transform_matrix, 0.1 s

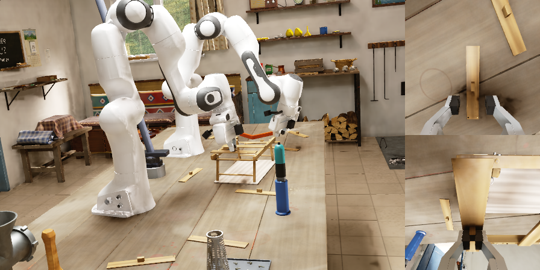R 375 -108 143, 17 -3 -98, 14 99 0, 7. L 509 381 78, -30 15 -94, 44 90 0, 36. Camera 720 -1784 579, -26 94 -22, 97 24 -9
right matrix: -0.975 0.141 0.172 0.375 0.139 0.990 -0.026 -0.108 -0.174 -0.001 -0.985 0.143; gripper: 0.007
left matrix: -0.844 0.441 -0.305 0.509 0.415 0.897 0.151 0.381 0.340 0.001 -0.940 0.078; gripper: 0.036

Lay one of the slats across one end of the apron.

right matrix: -0.974 0.150 0.172 0.374 0.147 0.989 -0.027 -0.108 -0.174 -0.001 -0.985 0.141; gripper: 0.000
